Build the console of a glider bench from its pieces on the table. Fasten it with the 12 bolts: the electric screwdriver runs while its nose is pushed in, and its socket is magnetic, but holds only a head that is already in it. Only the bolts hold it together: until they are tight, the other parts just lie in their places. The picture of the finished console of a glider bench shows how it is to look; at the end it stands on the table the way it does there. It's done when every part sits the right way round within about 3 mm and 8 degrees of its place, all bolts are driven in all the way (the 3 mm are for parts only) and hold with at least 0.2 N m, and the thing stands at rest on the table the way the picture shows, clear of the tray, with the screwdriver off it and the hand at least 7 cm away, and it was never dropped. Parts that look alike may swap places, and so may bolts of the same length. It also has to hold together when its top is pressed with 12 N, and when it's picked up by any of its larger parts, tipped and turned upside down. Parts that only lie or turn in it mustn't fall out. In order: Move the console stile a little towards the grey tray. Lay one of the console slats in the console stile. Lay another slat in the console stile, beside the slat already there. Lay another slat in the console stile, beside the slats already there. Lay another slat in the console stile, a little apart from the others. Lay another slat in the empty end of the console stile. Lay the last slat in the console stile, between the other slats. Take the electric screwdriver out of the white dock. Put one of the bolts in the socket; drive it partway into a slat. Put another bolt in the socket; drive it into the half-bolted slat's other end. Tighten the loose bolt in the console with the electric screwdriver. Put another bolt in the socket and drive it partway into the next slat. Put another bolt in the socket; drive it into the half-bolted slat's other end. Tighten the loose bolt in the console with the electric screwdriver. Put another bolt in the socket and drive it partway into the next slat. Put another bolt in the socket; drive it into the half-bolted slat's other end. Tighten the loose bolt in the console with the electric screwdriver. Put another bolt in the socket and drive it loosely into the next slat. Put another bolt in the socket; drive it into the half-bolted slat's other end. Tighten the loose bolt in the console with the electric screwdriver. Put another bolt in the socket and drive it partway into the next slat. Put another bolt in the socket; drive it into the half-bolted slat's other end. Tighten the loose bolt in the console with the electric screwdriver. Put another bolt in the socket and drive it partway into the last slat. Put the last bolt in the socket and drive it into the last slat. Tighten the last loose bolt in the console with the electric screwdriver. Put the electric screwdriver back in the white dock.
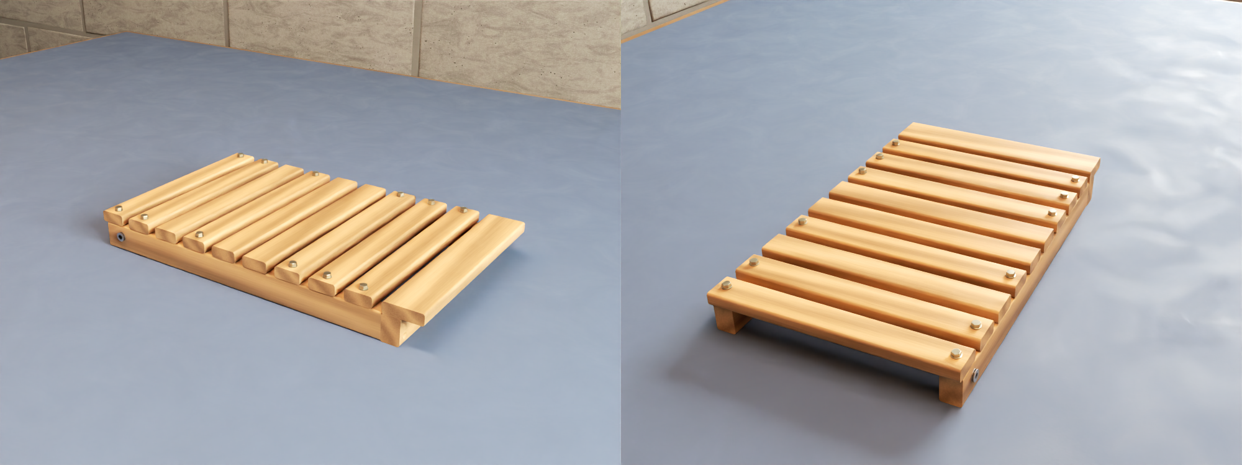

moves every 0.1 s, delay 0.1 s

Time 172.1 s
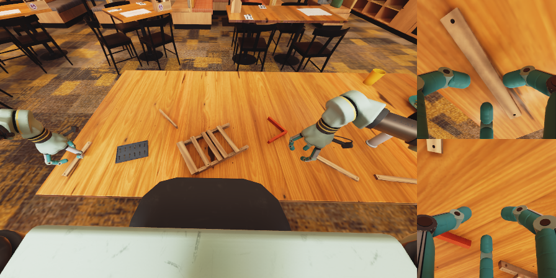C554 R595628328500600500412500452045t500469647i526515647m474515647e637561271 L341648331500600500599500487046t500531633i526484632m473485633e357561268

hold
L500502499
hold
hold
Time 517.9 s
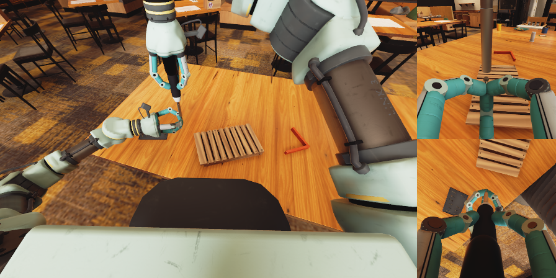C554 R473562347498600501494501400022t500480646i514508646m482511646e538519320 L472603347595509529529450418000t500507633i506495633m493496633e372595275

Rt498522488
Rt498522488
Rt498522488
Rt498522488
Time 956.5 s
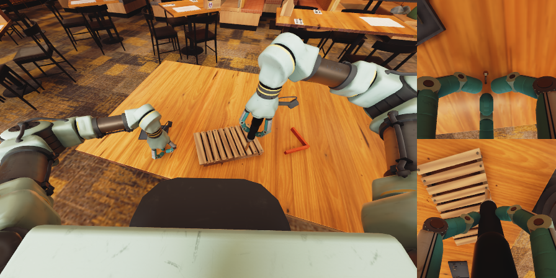C555 R537598333499600498448498414022t500483646i523509646m487509646e603552312 L444651338501600499600500506013t500515632i513493632m488493632e385579304

L500505499501500500500
hold
L500500499
Lt500500501i500500501m499500501
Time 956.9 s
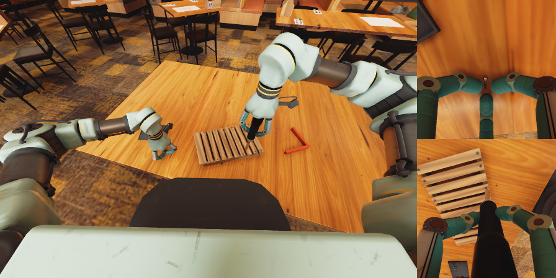C554 R537598333499600499448498414022t500483646i523509646m487509646e603552312 L444652339501600500600499506013t500515632i513493632m488493632e385579304

Lt500498501i498501501m501501501
Lt500495501i496502501m504502501
Lt500495500
Lt500495500i496503500m505503500
Lt500495500i495503500m505503500
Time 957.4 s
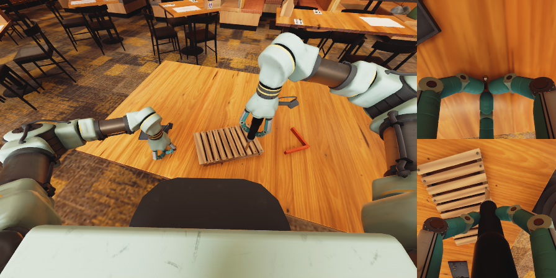C554 R537598333499600499448498414022t500483646i523509646m487509646e603552312 L444652339501600500600499506005t500510633i509495633m491495633e385579304

Lt500495500
Lt500496500i495503500m504502500
Lt500499498i498501497m503502497
Lt500497496i495503495m505503495
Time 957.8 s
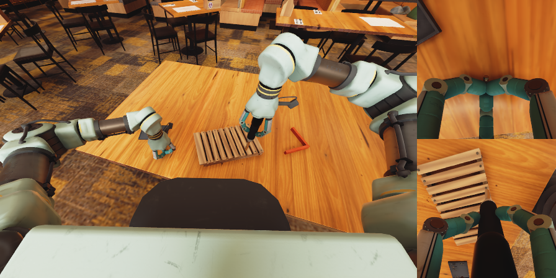C554 R537598333499600499448498414022t500483646i523509646m487509646e603552312 L444652339501600500600499506000t500507634i507496634m493496634e384579304

hold
L500500498t500496498i495503497m505503497
L500492499
L499483499
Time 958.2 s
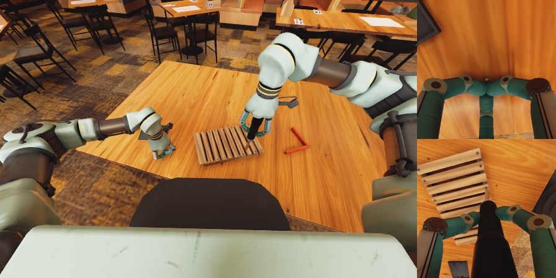C554 R537598333499600498448498414022t500483646i523509646m487509646e603552312 L444652339501600500600499506000t500507633i507496633m493496633e385579304

L498475500
L498473500
L498479499
hold
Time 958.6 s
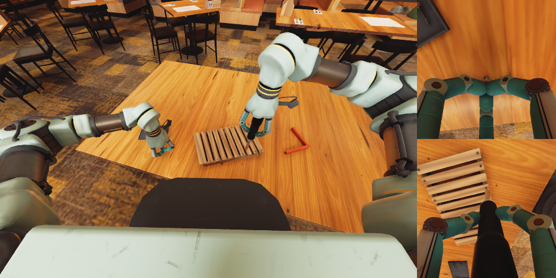C554 R537598333499600499448498414022t500483646i523509646m487509646e603552312 L444644339501600500600499506000t500507633i507496633m493496633e383575304

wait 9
Li495504496
hold
hold
hold
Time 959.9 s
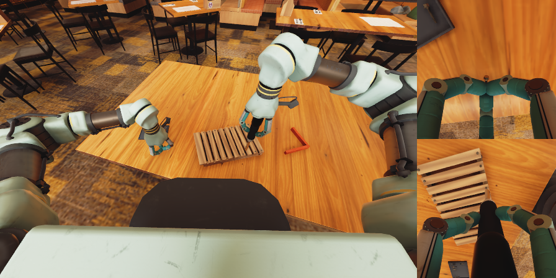C554 R537598333499600499448498414022t500483646i523509646m487509646e603552312 L443643339501600500600499506000t500507633i507496633m493496633e383574304

hold
hold
hold
hold
hold
Ri470486482
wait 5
R500495499 L501496499
R501482499 L501483499
R501465498 L503469499501501499500
R499449498 L506460500509509492500
R495440499 L511459499518518484500
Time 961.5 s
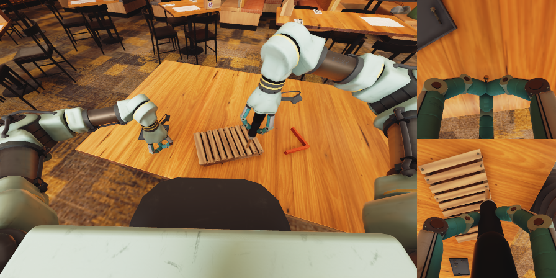C555 R537587333499600499448498414022t500483646i523509646m487509646e603546312 L445634339505600504600495501000t500507633i507496633m493496633e381570303

R482439502500499500500 L515462500527527476500
R468442504500498500500 L519464501531531472500
R453454508500497500500 L520466503532533469500
R444465511500496500500 L521467504532531467500
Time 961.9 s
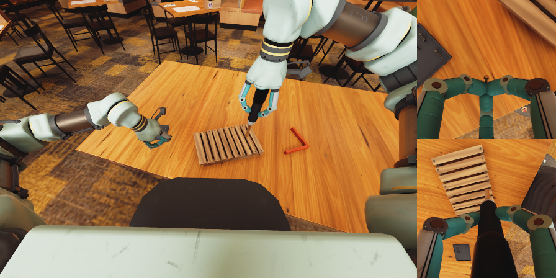C554 R527570335499600499450498413022t500483646i523509646m487509646e594532316 L452622341541587528587471461000t500507633i507496633m493496633e370571289

R439474512500495501500 L521469505529526465500i495503496
R438478511500495501500m524488484 L521470506525519462500e485519461
R441481511500496501500 L519472507520514462500e495531469
R445484511500496501500 L518475507518512463500e505548475
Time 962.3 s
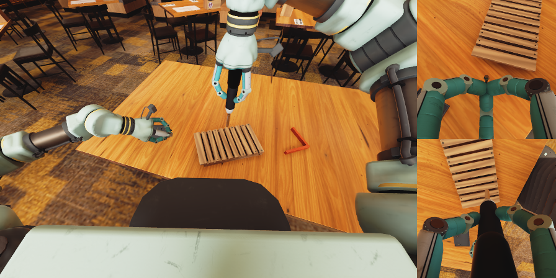C554 R509564339499600498455497411022t500483646i523509646m487509646e574525321 L460613342575557534562456435000t500507633i507496633m493496633e363576275

R446485511501496501500 L518477508516511465500e517562481
R443484512501496501500 L522480508515510466500
R438483513501495501500 L525482509513508471500
R436484513500495501500 L528488508509505480500
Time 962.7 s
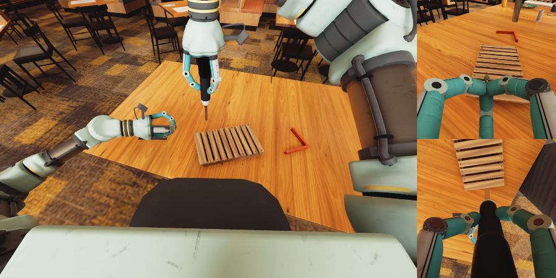C554 R486559344498600498460497408022t500483646i523509646m487509646e554520322 L468605345594516529533450420000t500507633i507496633m493496633e370596270

R442486511500496501500 L525493507
R456489507501497501500 L518497504
R473495504
R488504501i471486482
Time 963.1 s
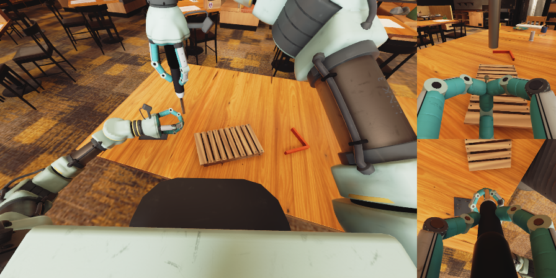C554 R473556347498600497463497407022t500483646i523509646m487509646e536516319 L474604347595510528529450418000t500507633i507496633m493496633e376603273

R497512501
R501517501
R502515500
R501509499500500500500
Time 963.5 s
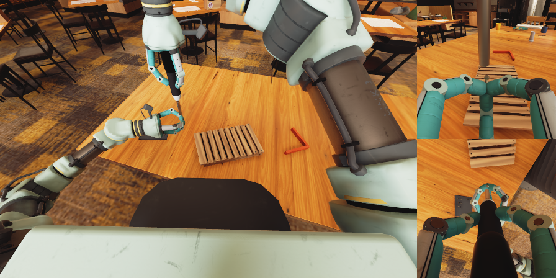C555 R471562348498600498463497407022t500483646i523509646m487509646e535520320 L474604347595510528529450418000t500507633i507496633m493496633e376603273

R501502498
hold
hold
hold
